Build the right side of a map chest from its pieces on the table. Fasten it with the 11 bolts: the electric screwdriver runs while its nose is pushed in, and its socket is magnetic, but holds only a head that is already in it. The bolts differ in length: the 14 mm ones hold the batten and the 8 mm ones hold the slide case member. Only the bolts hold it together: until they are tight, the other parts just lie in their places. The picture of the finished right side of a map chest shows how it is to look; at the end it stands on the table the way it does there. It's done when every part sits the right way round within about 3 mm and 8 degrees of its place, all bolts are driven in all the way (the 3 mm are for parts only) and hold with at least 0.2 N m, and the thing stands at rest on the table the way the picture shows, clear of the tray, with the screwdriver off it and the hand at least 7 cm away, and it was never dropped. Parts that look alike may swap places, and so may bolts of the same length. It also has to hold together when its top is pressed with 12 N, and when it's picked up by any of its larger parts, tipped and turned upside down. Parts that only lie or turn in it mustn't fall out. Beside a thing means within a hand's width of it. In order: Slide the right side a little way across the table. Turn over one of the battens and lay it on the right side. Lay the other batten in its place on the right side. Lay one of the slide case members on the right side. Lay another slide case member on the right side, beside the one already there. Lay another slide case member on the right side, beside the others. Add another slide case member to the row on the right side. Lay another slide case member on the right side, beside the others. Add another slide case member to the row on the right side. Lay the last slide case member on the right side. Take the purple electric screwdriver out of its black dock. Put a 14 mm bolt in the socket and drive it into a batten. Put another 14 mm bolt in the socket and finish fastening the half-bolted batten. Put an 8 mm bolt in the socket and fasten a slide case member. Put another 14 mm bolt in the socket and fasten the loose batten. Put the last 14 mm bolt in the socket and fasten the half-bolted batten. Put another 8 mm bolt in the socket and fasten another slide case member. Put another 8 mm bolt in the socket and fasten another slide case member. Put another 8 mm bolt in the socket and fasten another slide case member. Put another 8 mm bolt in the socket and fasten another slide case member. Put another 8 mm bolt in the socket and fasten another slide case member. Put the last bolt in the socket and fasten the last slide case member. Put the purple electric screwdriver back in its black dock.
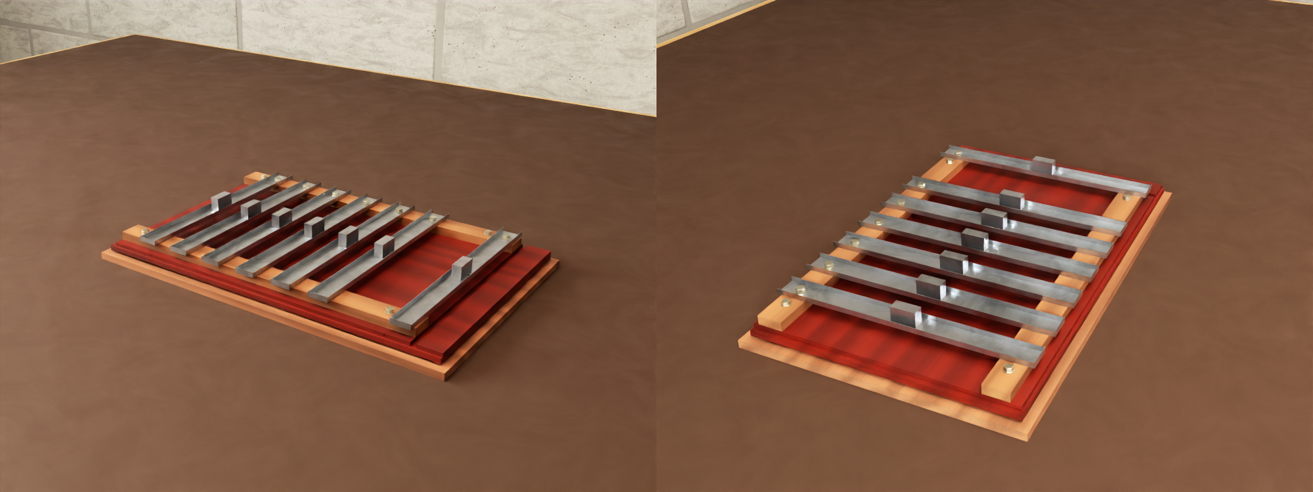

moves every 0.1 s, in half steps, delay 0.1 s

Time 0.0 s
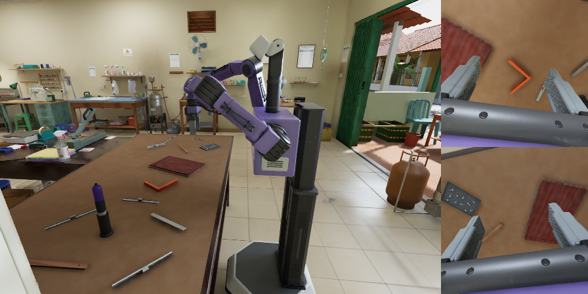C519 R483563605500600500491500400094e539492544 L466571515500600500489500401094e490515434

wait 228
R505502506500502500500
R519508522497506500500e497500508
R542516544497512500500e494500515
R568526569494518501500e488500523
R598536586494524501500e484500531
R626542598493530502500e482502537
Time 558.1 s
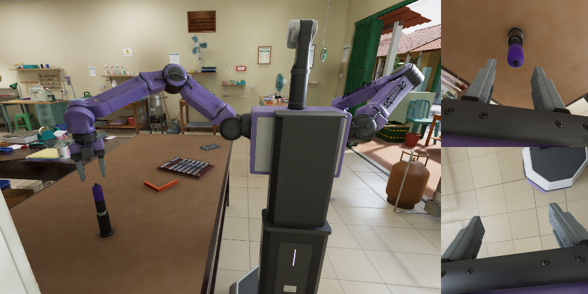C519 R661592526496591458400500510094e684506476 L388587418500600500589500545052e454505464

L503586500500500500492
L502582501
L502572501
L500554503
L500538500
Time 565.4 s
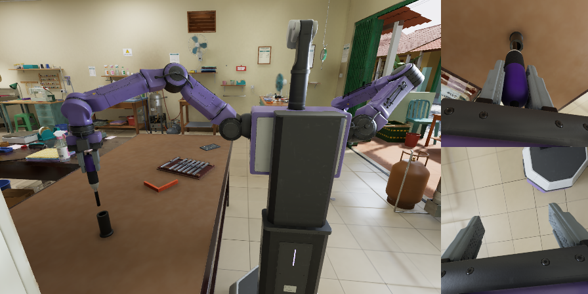C519 R661592526496591458400500510094e684506476 L384579422500600500595500531031e455505464

L436496587500586500500
L447496590500588500500
L466496595502592501500
L481496598502594501500
L491498601502598501500
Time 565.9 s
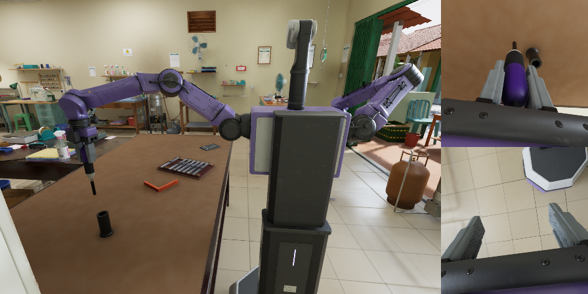C519 R660591526496591458400500510094e684506476 L371578440500600499595500470031e451509465

L495496599500594500500
L498496589501586498500e503494522
L499496574501572498500
L500498550501550498500
L501498531500532500500
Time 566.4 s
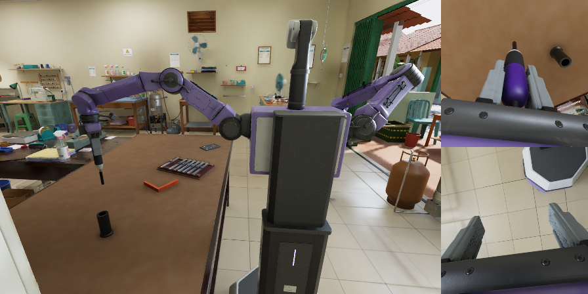C519 R660591526496590458400500510094e684506476 L370578460500600500557499418031e452508469

L502498514
L501496506502506501500
hold
hold
L501498498
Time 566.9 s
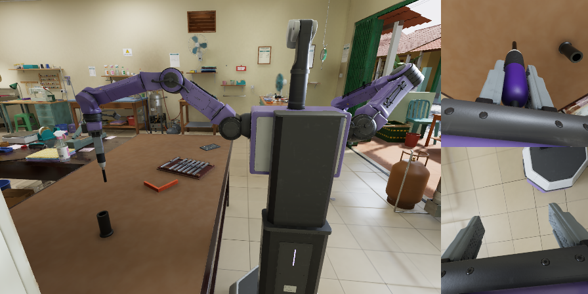C519 R660592526496590458400500510094e684506476 L370578465500600500545500411031e452507470

hold
L503498500
L504500501
L508504503e505494494
L514510505500502500500e508490486
L521514508500504500500e512484474
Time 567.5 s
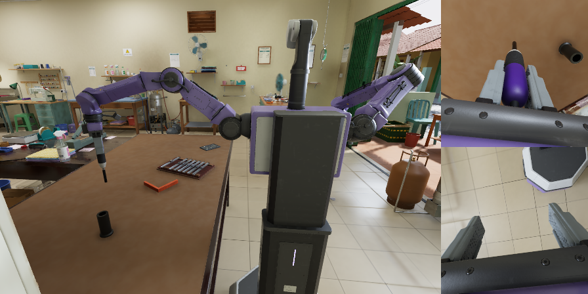C519 R660592526496590458400500510094e684506476 L370579465500600500545500411031e452507470

L526518512500506500500e515482461
L529520515500506500500e515484446
L528518516500508500500e513490432
L528516516500510500500e510500420
L524510515500512500500e505512411
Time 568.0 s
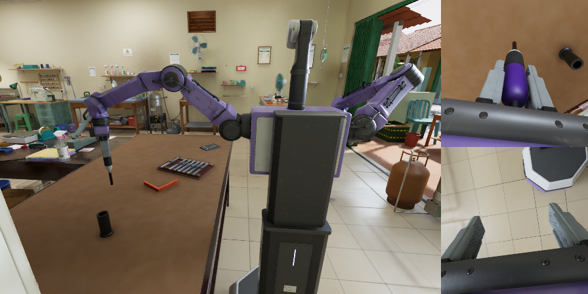C519 R660592526496590458400500510094e684506476 L376583467500600499541500409031e455504461

L518508513501512498500e498528406
L512502511503510500500e493544407
L504498508503508500500e488560413
L498494506e485572421
L492488501e479580434
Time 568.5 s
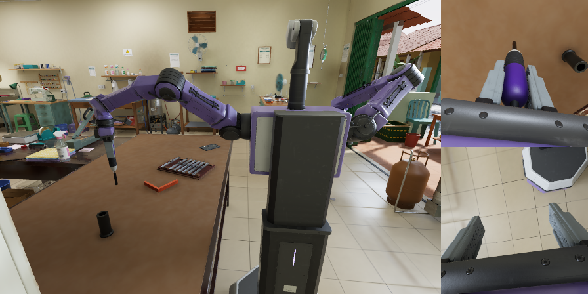C519 R660592526496590458400500510094e684506476 L378585470501600500534500406030e455510442

L486486499e477586448
L482484494500498500500e476586462
L478480489500494500500e475584476
L478480486500490500500e476578489
L476480482500488500500e478570499
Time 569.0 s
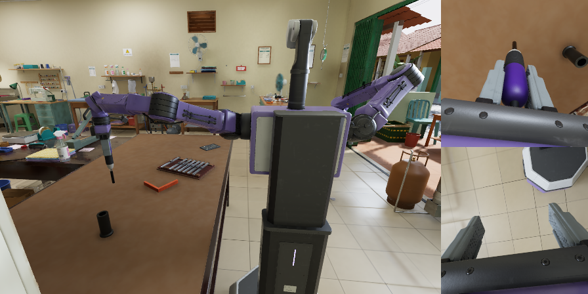C519 R660591526496590458400500510094e684506476 L375582469501600501535500406031e451527432

L477480480500486500500e481558506
L480482480499486502500e484546508
L485486484499488502500
L490492487500492500500e492522507
L495494494500496500500
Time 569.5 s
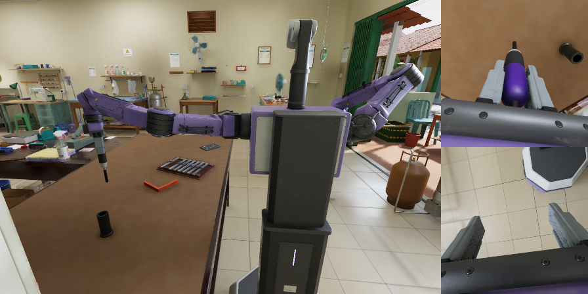C519 R660592526496590458400500510094e684506476 L370579465500600500544500410031e447539432

hold
hold
hold
hold
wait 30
B505500500
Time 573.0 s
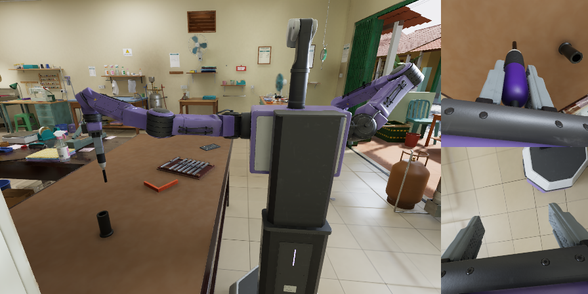C519 R660591526496591458400500510094e684505476 L370578464501600500545500411031e446541433

B512500500
B522500500
B530500500
B539500500
B547500500
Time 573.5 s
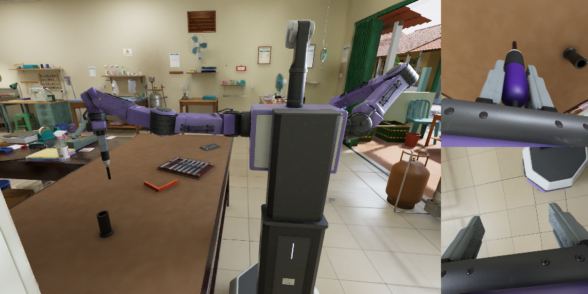C519 R661591535496591458400500510094e685505484 L371578473501600500545500411031e447541440

B554500500
B559500500
B565500500
B570500500
B573500500
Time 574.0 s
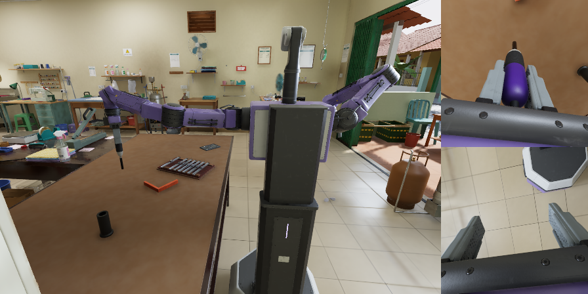C519 R664591564496591458401500510094e688505511 L374578502501600500545500411031e450541467

B575500499
L503498502 B576500499
R501500498 B577500499
L501498498 B576500500
B574500500
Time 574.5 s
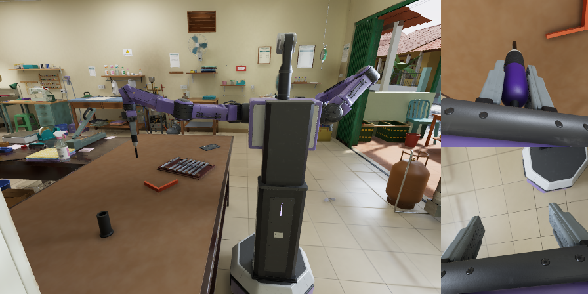C519 R669591602496591458401500510094e692505548 L378578541500600500545500411031e454541505

B571500500
L501496498 B567500500
B562500500
B556500500
B549500500
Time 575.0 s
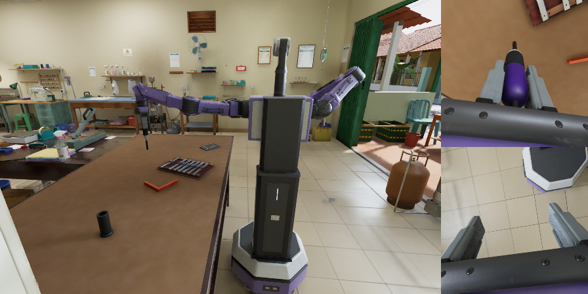C519 R672592636496590458401500510094e696505583 L382578575500600500545500411031e458540540

B542500500
B534500500
B525500500
B516500500
B508500500
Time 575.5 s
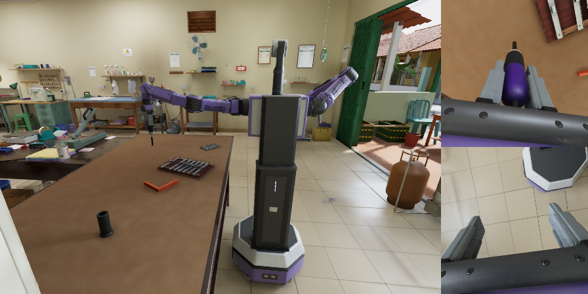C519 R674592654496590457401500510094e698505603 L384578593500600500545500411031e460540560

R500498497 L500498493 B502500503
R496498502500498500500 L499498484500498500500 B499500509
R489500512500496500500 L497498470500496500500 B499500518
R482500521500494500500 L496498452500492500500 B500500527
R474500528500492500500 L496498442500492500500 B500500536
